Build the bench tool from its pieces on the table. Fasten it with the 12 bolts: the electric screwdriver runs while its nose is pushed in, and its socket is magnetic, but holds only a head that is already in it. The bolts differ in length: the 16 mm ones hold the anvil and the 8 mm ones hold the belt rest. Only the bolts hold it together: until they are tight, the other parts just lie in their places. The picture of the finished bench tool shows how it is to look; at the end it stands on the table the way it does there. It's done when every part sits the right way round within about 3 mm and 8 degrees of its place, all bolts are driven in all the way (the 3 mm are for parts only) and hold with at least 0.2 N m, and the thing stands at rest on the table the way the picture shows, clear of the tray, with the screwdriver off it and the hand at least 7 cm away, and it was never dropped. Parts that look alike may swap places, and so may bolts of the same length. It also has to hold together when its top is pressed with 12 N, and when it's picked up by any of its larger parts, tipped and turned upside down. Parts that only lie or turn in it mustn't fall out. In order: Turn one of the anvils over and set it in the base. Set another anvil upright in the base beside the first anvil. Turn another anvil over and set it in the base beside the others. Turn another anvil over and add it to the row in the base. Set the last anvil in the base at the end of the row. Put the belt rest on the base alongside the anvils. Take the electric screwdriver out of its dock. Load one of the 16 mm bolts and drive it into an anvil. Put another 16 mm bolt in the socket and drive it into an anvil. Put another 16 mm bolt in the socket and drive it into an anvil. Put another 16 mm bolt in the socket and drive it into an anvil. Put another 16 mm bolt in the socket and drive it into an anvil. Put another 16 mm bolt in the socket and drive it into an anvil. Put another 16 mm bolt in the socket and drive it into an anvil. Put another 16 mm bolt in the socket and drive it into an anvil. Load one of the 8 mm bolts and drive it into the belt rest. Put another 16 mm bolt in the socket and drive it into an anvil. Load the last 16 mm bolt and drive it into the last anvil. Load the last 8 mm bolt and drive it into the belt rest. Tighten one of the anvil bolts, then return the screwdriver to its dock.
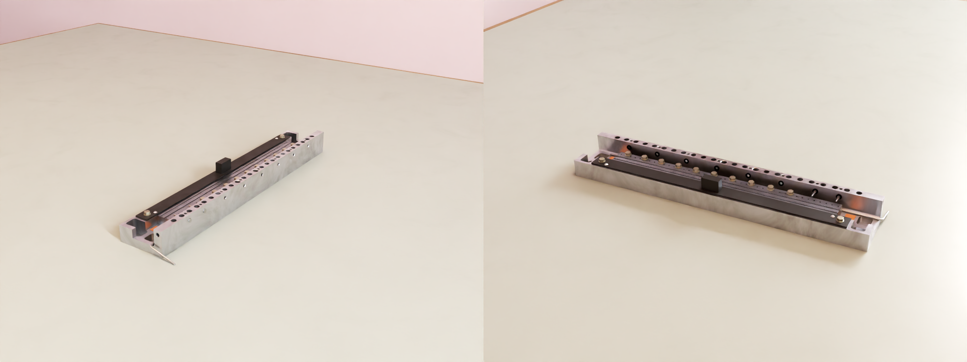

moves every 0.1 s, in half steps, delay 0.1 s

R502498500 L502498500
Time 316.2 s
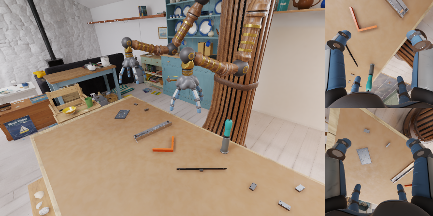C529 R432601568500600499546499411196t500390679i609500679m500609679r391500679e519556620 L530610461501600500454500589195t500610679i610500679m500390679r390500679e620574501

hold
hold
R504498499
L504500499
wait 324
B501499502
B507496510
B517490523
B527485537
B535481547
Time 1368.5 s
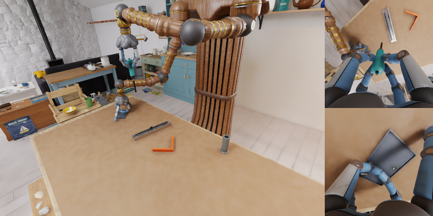C529 R397680565492600503404491527000t500492662i643500660m500508663r359500661e495616612 L446555501497600509582508443029t500522677i523496679m497474680r476502676e534511439

Ri498500502 Lt499471481
R504498499500496500500r501500501 Lt499471481r544499464
R504498499500492500500 Lt499471481
R504498499500486500500m500497499 Lt499471481
R506496499500480500500 Lt499471481
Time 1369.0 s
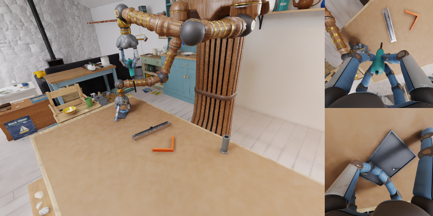C529 R397680565492600502403491523000t500493662i638500664m500508663r362500664e495616612 L446555500497600509582508443029t500522677i523496679m497474680r476501676e534511439

R507498496502472500500e486492513 Lt499471481
R507498494502468498500 Lt499471481
R505498497502466498500 Lt499471481
R507498496500466498500 Lt499471481
R509498494500466498500 Lt499471481
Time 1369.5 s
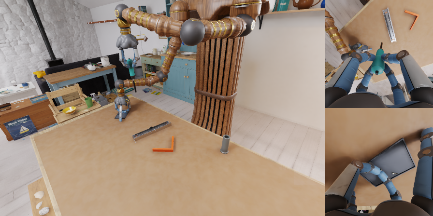C529 R398680564493600501400493494000t500492663i638500664m500508663r362500664e494615615 L446555501497600509582508443029t500522677i523496679m497474680r476501676e534511439

R507498494502466500500 Lt499471481i460502472
R507498494502464500500 Lt499471481
R507498496502464498500 Lt499471481
R507498496502466498500e481488516 Lt499471481
R507498496500466498500 Lt499471481
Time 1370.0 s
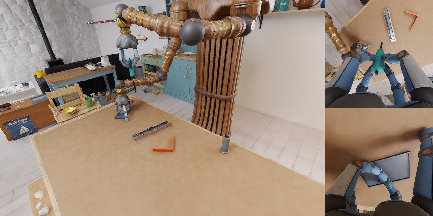C529 R400680562494600500408494461000t500492663i638500664m500508663r362500664e493614617 L446555500497600509582508443029t500522677i523496679m497474680r476501676e534511439

R507500496500466498500 Lt499471481
R505500495502466498500 Lt499471481
R507498494502466498500 Lt499471481
R507498494500466498500 Lt499471481
R507498494500466498500 Lt499471481
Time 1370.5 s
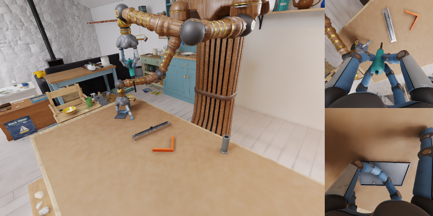C529 R401680561496600499425496434000t500492663i638500664m500507663r362500664e490612621 L446555500497600509582508443029t500522677i523496679m497474680r476501676e534511439

R507498496502466498500e479486515 Lt499471481
R509498496502466498500 Lt499471481
R507498496502466500500m500499499 Lt499471481
R507498494500466498500 Lt499471481
R505498495500466498500 Lt499471481
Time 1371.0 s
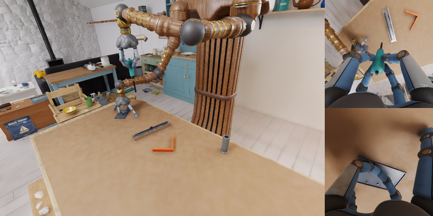C529 R402680559498600499451498413000t500492663i638500664m500507663r362500664e486610625 L446555501497600509582508443029t500522677i523496679m497474680r476501676e534511439

R505498495500466498500 Lt499471481
R505498497502468500500e476484511 Lt499471481
R505498497502474500500 Lt499471481r545500463
R505496497500478498500 Lt499471481
R505498497500482498500t500502499 Lt499471481
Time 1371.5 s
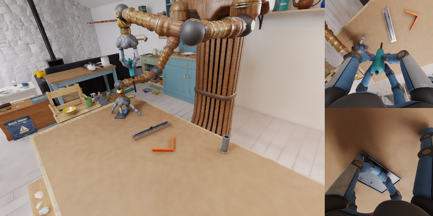C529 R403680558499600500478500402000t500492663i638500664m500507663r362500664e482606628 L446555500497600509582508443029t500522677i523496679m497474680r476501676e534511439

R503498497500488500500 Lt499471481
R504498499500494500500 Lt499471481
R506498499 Lt499471481
R508498500 Lt499471481
R508498500 Lt499471481
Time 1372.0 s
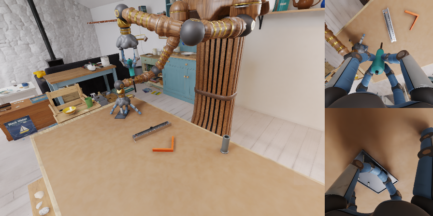C529 R404680558500600500487500401000t500493663i638500664m500507663r362500664e481605629 L446555500497600509582508443029t500522677i523496679m497474680r476501676e534511439

R506498501 Lt499471481
R506498501 Lt499471481
R506498501 Lt499471481
Lt499471481
Lt499471481
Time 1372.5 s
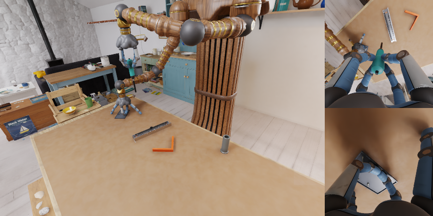C529 R405680558500600500486500401000t500493663i638500664m499508663r362500664e482606629 L446555500497600509582508443029t500522677i523496679m497474680r476501676e534511439

R504498499 Lt499471481
Lt499471481
Lt499471481
Lt499471481
R502494500 Lt499471481
R502490500t500501499i501500499r499500499 Lt499471481
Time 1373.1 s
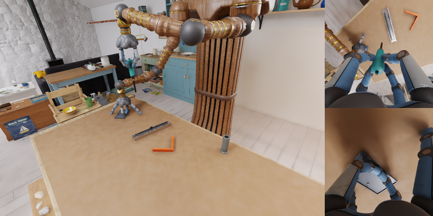C529 R405680558500600500486500401000t500493663i638500664m499508663r362500664e482606629 L446555501497600509582508443029t500522677i523496679m497474680r476501676e534511439

R500488500 Lt499471481
R500488502r498500499 Lt499471481
R502486502i501500499 Lt499471481
R502484502 Lt499471481
R502484502i501500499 Lt499471481
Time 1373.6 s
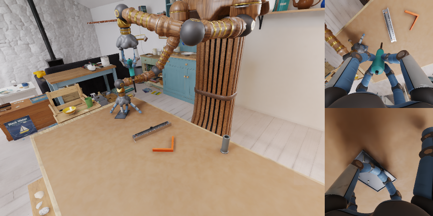C529 R404677558500600500486500401000t500493663i639500663m500508663r360500663e481606629 L446555500497600509582508443029t500522677i523496679m497474680r476501676e534511439

R502484500r499500499 Lt499471481
R502482500r498500498 Lt499471481
R502478500 Lt499471481i461501472
R502474502r501500500 Lt499471481
R504472501r501500501 Lt499471481
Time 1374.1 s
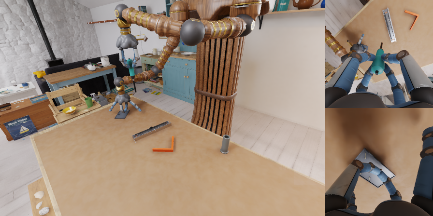C529 R404672558500600500486500401000t500493663i640500663m500508663r359500662e481605630 L446555500497600509582508443029t500522677i524496679m497474680r476501676e534511439

R504472499 Lt499471481
R504478499 Lt499471481
Lt499471481
R502496502 Lt499471481
Lt499471481
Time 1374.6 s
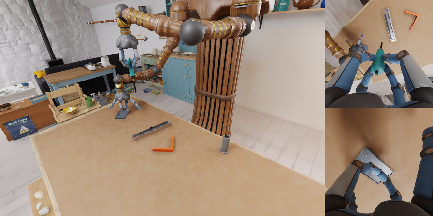C529 R404667558500600500486500401000t500493663i640500663m500508663r360500663e480604630 L446555500497600509582508443029t500522677i524496679m497474680r476501676e534511439

Ri501500500 Lt499471481
Lt499471481
Lt499471481
Ri501500499 Lt499471481
Ri502500498 Lt499471481
Lt499471481r545499462
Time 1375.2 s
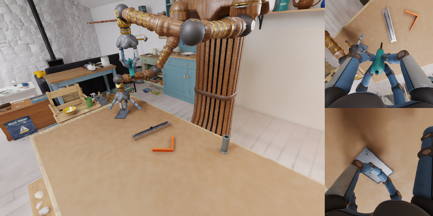C529 R404667558500600500486500401000t500493663i641500662m500508663r360500663e480604631 L446555500497600509582508443029t500522677i524496679m497474680r476501676e534511439

Ri499500500 Lt499471481
Ri498500501 Lt499472481
Lt499472481
Lt499472481
Lt499472481
Lt499472481
Lt499472481
Lt499472481
Lt499472481
Lt499472481
Lt499472481
Lt499472481
Lt499472481
Lt499472481r545500462
R502490500 Lt499472481
R502478502e487490505 Lt499472481
R504462499498500498500 Lt499472481m499541473
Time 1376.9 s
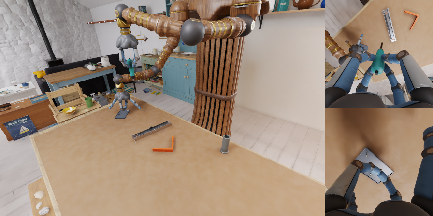C529 R404667558500600500486500401000t500493663i640500662m500508663r360500663e480604631 L446555500497600509582508443029t500522677i524496679m497474680r476501676e534511439

R509446494490504492500 Lt499472481
R517444482479512480500 Lt499472481
R526452468467520468500 Lt499472481
R532460458459524460500 Lt499472481
R536466456457524454500e495500487 Lt499472481
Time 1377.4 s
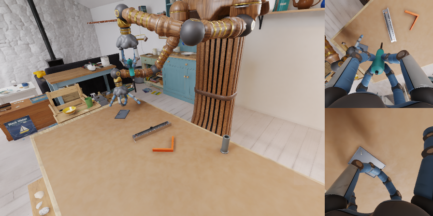C529 R408655554513598484477488403000t500493663i640500662m500508663r360500663e478604630 L446555501497600509582508443029t500522677i524496679m497474680r476502676e534511439

R538468455459524449500e487492499 Lt499472481
R536468456458524448500 Lt499472481
R537472453460522445500 Lt499472481
R537476453462518445500 Lt499472481
R537478453463516442500e499508467 Lt499472481
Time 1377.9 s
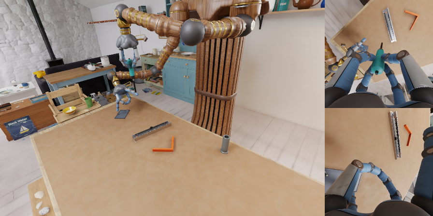C529 R418645540545570445446472420000t500493663i640500662m500507663r360500663e479605626 L446555501497600509582508443029t500522677i524496679m497474680r476502676e534511439

R538478455463514440500 Lt499472481
R539478455465512440500 Lt499472481
R539480453467508440500 Lt499472481r545499462
R542482448467504442500 Lt499472481
R547482441468502443500 Lt499472481
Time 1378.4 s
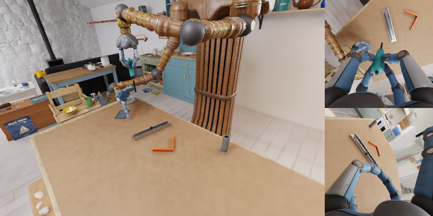C529 R428638527563518424425486435000t500493663i640500662m500507663r360500663e481609616 L446555501497600509582508443029t500522677i524496679m497474680r476501676e534511439

R554482437476502454500e520516459 Lt499472481
R555484439486502474500 Lt499472482
R552486444494502489500 Lt499472482
R546486449 Lt499472482
R536490458 Lt499472481
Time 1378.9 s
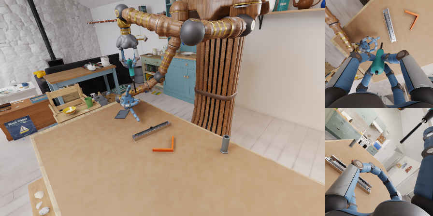C529 R441632511562483423422500437000t500493663i640500662m500507663r360500663e489614606 L446555500497600509582508443029t500522677i524496679m497474680r476501676e534511439

R526492470 Lt499472482
R517494482 Lt499472482
Lt499472482
R504498499 Lt499472482
Lt499472482
